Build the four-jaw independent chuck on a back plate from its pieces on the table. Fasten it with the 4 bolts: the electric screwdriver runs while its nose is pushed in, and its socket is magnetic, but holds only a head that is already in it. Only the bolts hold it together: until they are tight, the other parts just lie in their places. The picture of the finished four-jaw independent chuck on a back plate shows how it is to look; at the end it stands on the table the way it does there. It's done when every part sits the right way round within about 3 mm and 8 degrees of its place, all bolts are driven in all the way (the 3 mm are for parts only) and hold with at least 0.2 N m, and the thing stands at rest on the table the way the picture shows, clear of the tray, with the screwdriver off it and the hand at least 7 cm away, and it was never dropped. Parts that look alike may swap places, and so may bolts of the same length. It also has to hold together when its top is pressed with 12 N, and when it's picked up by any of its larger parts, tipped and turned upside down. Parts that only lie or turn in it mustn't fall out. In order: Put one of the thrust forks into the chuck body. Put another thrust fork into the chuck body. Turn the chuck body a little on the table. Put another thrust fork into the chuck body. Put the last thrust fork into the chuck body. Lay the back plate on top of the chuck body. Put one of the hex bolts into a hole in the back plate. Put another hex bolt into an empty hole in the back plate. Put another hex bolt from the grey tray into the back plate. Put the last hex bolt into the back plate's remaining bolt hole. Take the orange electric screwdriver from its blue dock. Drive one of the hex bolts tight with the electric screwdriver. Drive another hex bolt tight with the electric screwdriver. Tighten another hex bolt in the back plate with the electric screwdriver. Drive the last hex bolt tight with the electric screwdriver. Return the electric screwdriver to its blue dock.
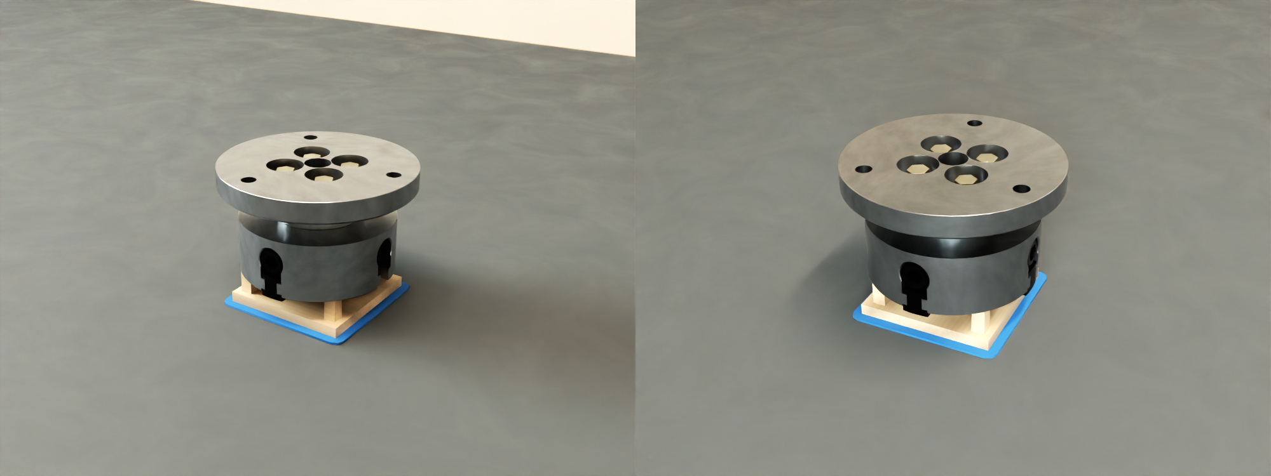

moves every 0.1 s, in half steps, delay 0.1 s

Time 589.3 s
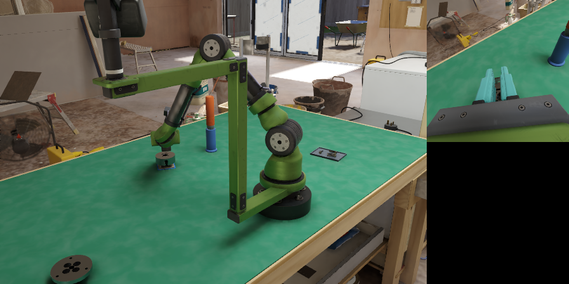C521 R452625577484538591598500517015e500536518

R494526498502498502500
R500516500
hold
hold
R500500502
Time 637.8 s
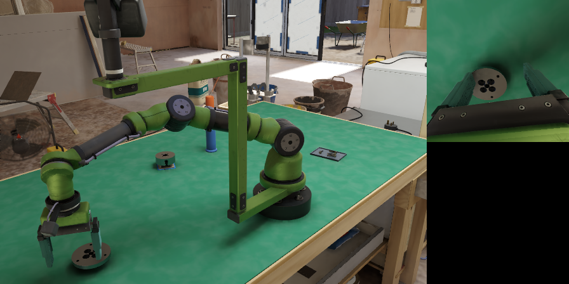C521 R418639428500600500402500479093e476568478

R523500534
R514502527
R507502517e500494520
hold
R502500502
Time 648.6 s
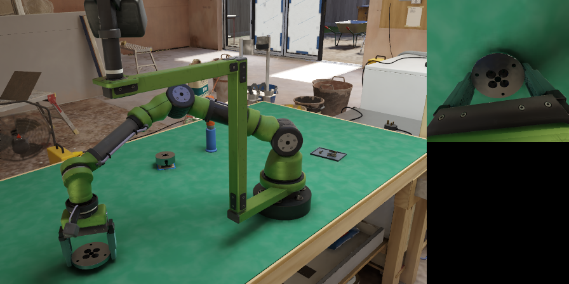C521 R424646437500600500402501479090e476564488

R502450520500494500500
R505438540500486500500e517462539
R507450568500476500500
R509474590500466500500
R520488597500462500500
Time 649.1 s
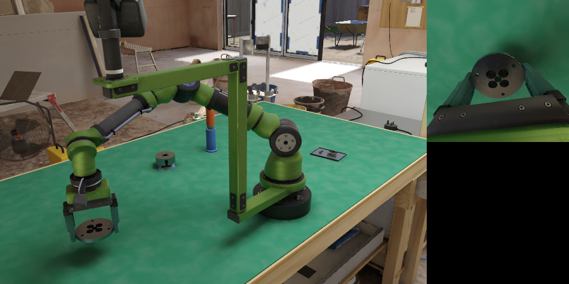C521 R425635448500600500406500465090e479556497

R530492596500460500500
R533490594502456500500
R537490593502452500500e542472571
R545490591500448498500
R549490590500446498500
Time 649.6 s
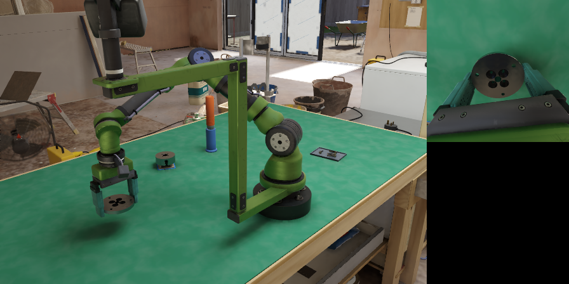C521 R434633475499600500429499429090e489547517

R541492593502444500500
R528494596502444500500e549490558
R516490599500446500500
R508488602500450500500
R504488602502456500500
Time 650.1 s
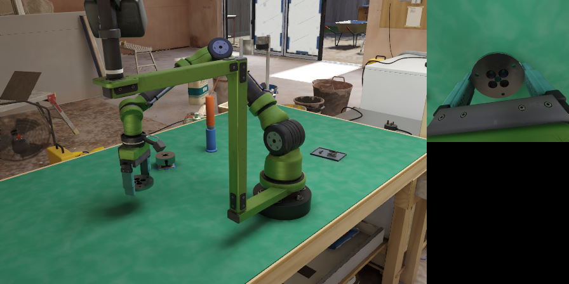C521 R442631501499600500475499403090e504542534

R504488600502460500500
R508490600500464500500
R514492599500466500500e537510537
R516490599500470500500
R517490593500472500500
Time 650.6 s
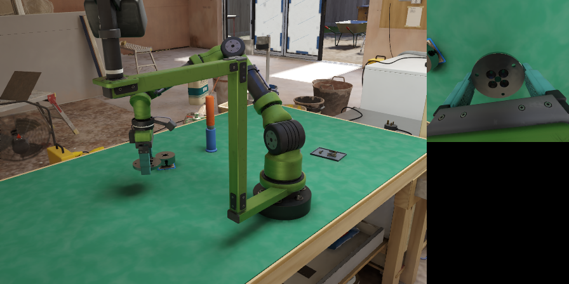C521 R445629529499600499511500401090e515543545

R518492577502478500500
R515496561502484500500
R511498541500490500500
R508498523500494500500
hold
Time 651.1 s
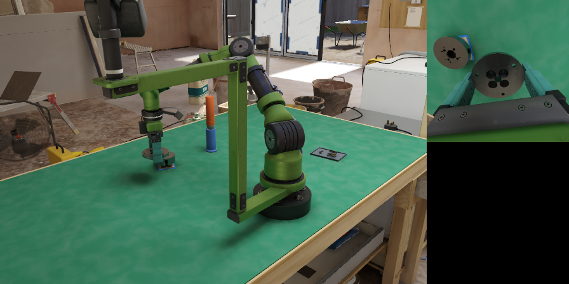C521 R449628546499600499527500404090e522544550

R500496502
hold
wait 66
R503498508
R505500518
R505502534
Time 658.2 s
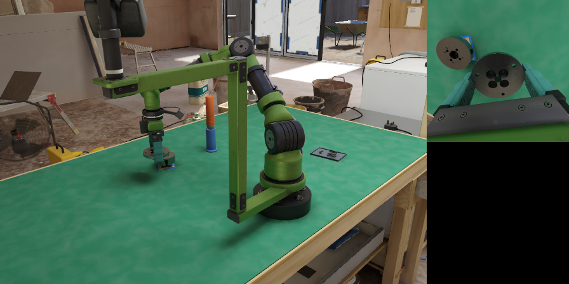C521 R449628548499600500527500404090e523544551

R506504552e507516517
R507506562
R509506560500498500500
R509504558
R506504554
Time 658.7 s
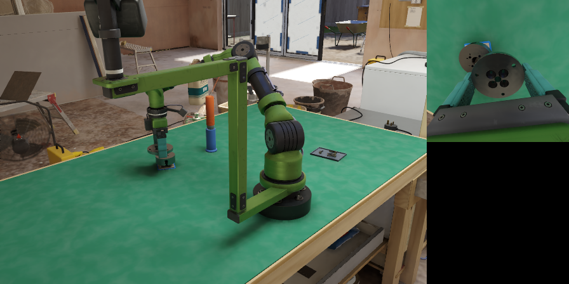C521 R451630561499600499528500404090e525548555

R505510544
R504514532
R504516520
R503514508
R500510502
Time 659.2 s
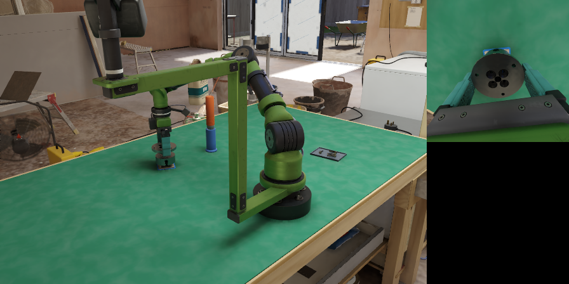C521 R453634572499600499528500404090e525552558

R500508500
R502506500
R502506498
hold
hold
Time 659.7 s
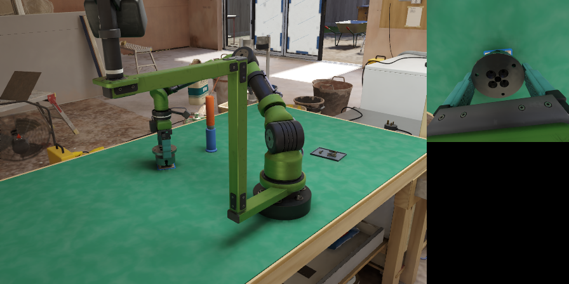C521 R453636572499600500528500404090e525552558

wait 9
R500506498
hold
R500506496
R500506494
R502506494
R504504494
R506504496
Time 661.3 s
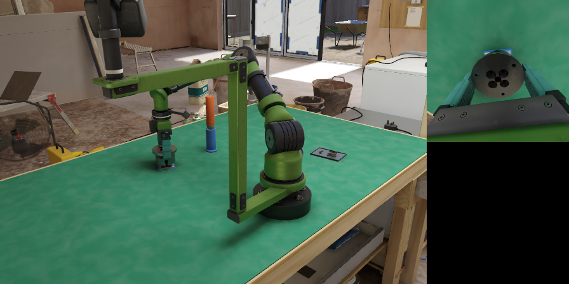C521 R453636572499600501528501404090e525552558

R504502500
R504502500
R504502502
R502502504
hold
R498502506
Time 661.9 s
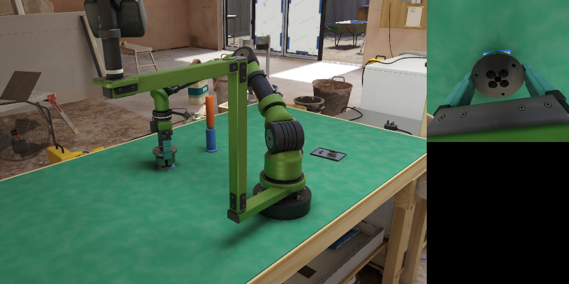C521 R453636572499600499528500404090e526552558

R496502506
R494502504
R494504504
R494504502
R492504501
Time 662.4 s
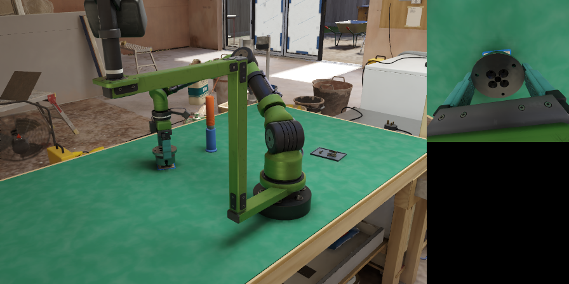C521 R453636572500600499528499404090e525553558

R494504498
R496504498e502508506
R498504500
hold
hold
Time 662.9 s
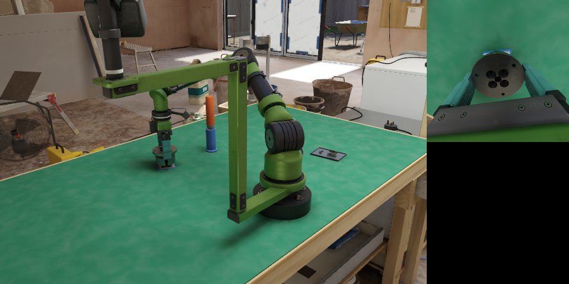C521 R453636572500600500528500404090e525553558

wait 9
R498500500
R498498500500500500514
hold
hold
hold
hold
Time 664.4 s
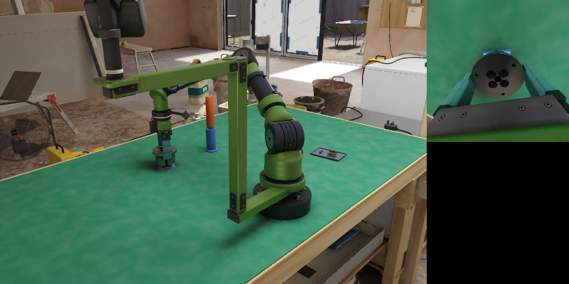C521 R453636572500600500528500404094e525553558

hold
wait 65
R500496500
R500486502
R502470504
R512450505500504500500
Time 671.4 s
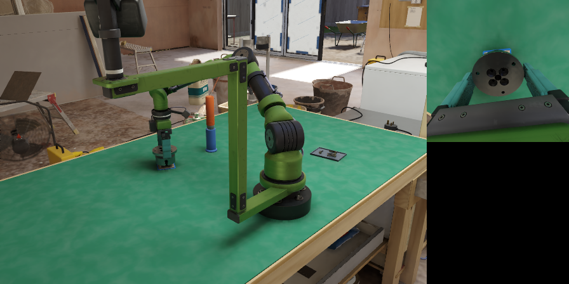C521 R453635572500600500528500404094e525552558

R531438510500512500500
R559444515500522500500
R580456520500530500500e571460482
R590466521500534500500
R594470519498536500500
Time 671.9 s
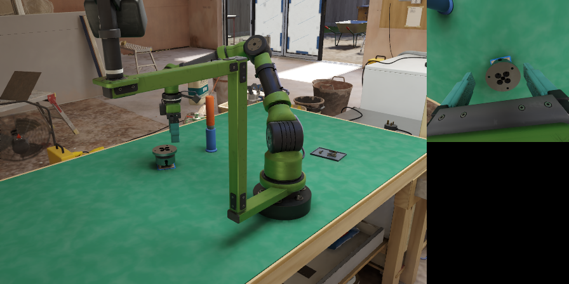C521 R465620575499600500513500401094e537542553

R595468513498538498500
R597468508500538498500e556452441
R599472504500540498500e538444419
R598476500500542498500e512440403
R596478499500544500500
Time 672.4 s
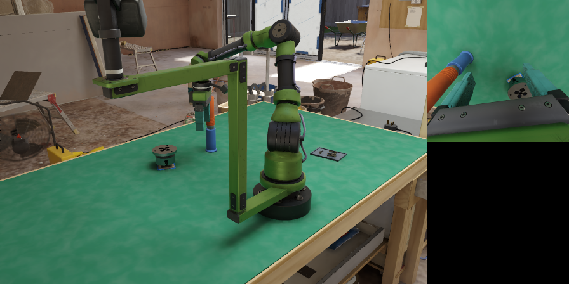C521 R492612579499600500476500403094e554529538

R596478501500546500500
R598476502498548498500
R598476502498550498500
R598478502500554500500
R598482502500556500500
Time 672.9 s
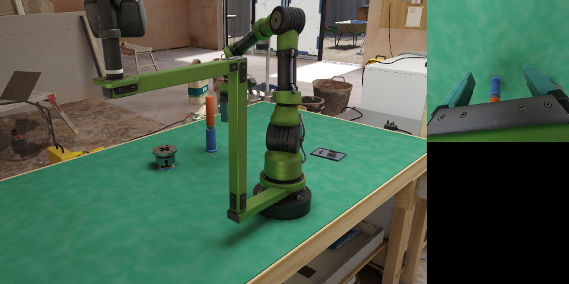C521 R519606579500600500436500424094e549519513

R601490504500558498500
R601496508500560498500
R601502512498560498500e502500506
R602506516498558500500
R606508520500560500500
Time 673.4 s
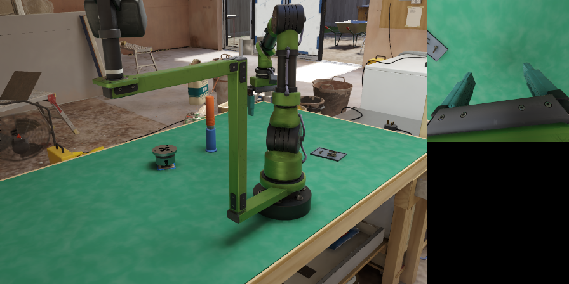C521 R546603581499600500405500469094e548518508

R604508522500556498500e511506533
R602510522500552498500
R600514520500550498500
R599520514500548498500e515514543
R597524508500544500500
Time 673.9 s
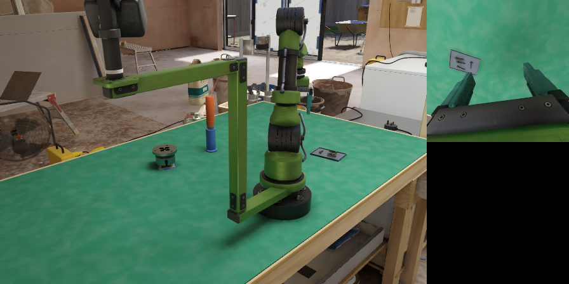C521 R575606586500600500402500522094e553520518

R597526508502542500500e516520549
R599528506502540498500
R591532503500536498500e516528555
R580538498500532500500e512530555
R552546498500520500500
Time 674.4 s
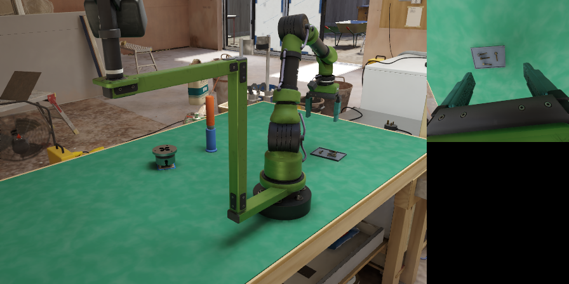C521 R602614588500600500419500559094e558526532

R528546498500512498500
R512534497
R502522498
hold
hold
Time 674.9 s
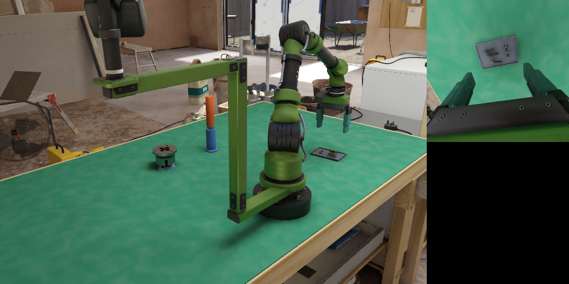C521 R610624587500600500426500567094e560531539

hold
hold
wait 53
R498504498500498502494
R490512497
R480524496496494502477
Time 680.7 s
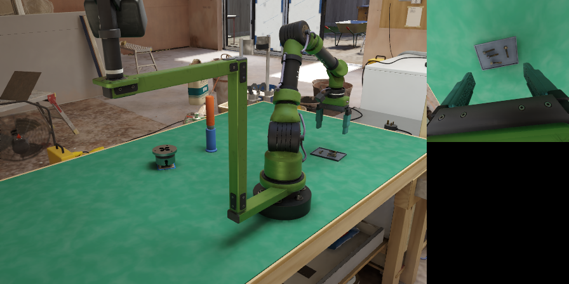C521 R609625587499600500425500567094e560531539

R465538495492490505500
R459546491490488507476
R463546489492488507500
R473538490494492504500
R482526495496496504500
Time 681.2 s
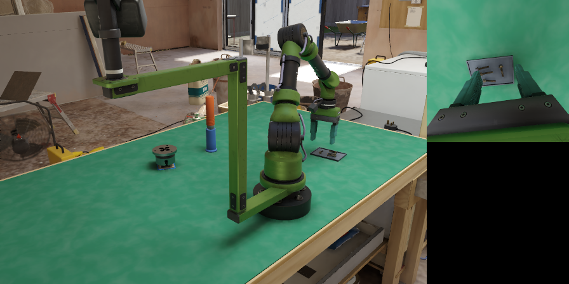C521 R600635585495600493419500559064e559533542

R490514497498496502500
hold
R500500500500500500500
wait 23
R500502500500500500483
R502508502
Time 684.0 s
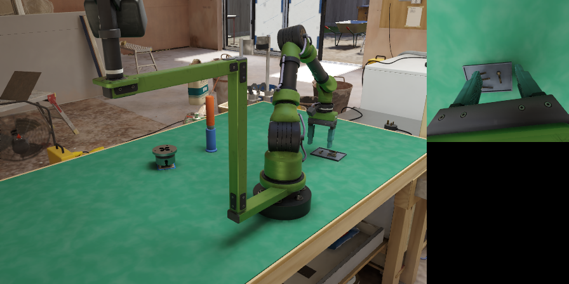C521 R598638584494599491418500558064e559534544

R502514502500500500463
R500516502
R500516502500500500460
R500518502500500500467
R500520502
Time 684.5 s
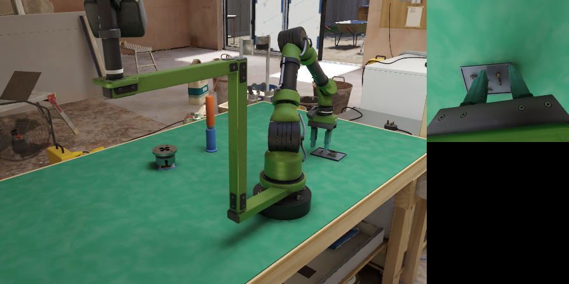C521 R599642585494599491418500558034e560536546

R500520500
R502516500
R500514500
R498510500
hold
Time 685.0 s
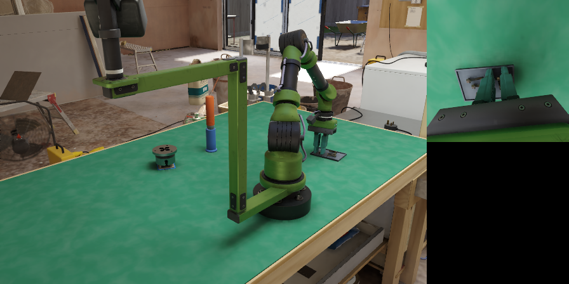C521 R599646585494599491418500558015e561538548

hold
R500500500500498500484
hold
R500500500500500500500
hold
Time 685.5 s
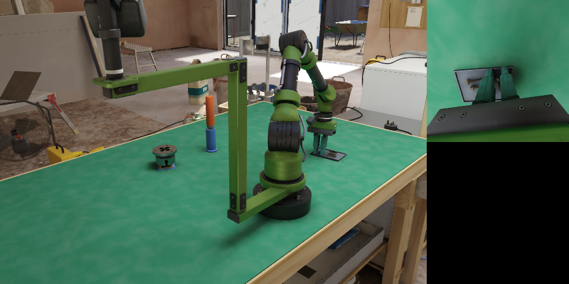C521 R599647585494599491418500557015e561538548

hold
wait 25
R500496500
R500486500
R496476498500496500500
R473466492502482500500
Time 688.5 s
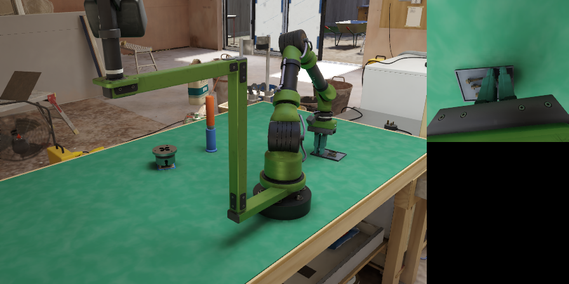C521 R599646585494599491418500557010e561538547

R449462486502466498500
R428474478502452498500
R414486473502444500500
R405490471502440500500
R403490471504440500500
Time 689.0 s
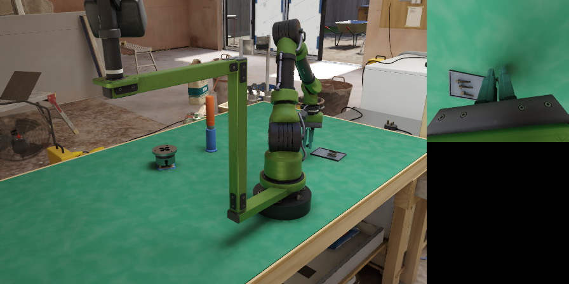C521 R583638580498600492403500525010e553528536

R403490471504440502500
R401490472502440502500
R402492474502440500500
R404492477502442502500
R406490481498442500500
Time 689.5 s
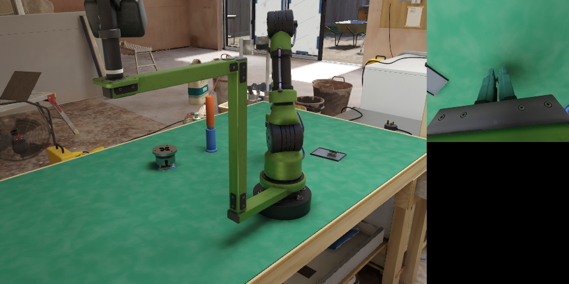C521 R556635572502600496406501467010e546521522

R411488487494440496500
R411488491490440495500
R411488495489442491500
R414486499489444487500
R418484504487446483500
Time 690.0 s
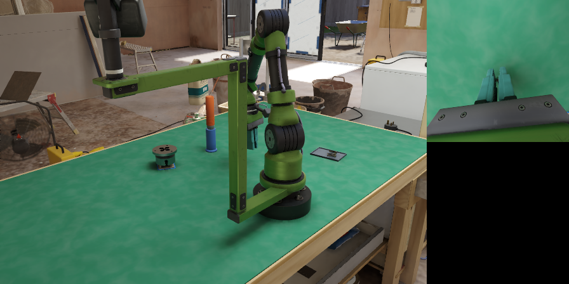C521 R531632569510599493439500421010e540521520

R421482510488446477500
R423482514490448473500
R425482516492450471500
R427482518496450468500
R425482520499450466500
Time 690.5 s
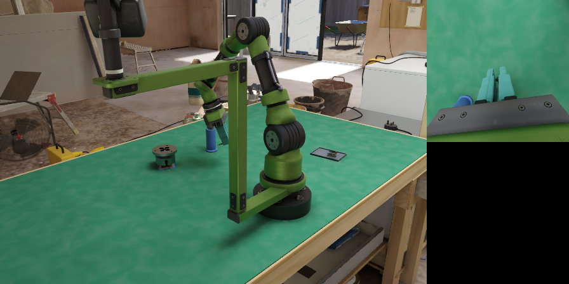C521 R509627572536593493485499401010e526526527

R423482518501450466500
R423482516503450466500
R421484514507450467500
R421486516511450467500
R423486516516450469500
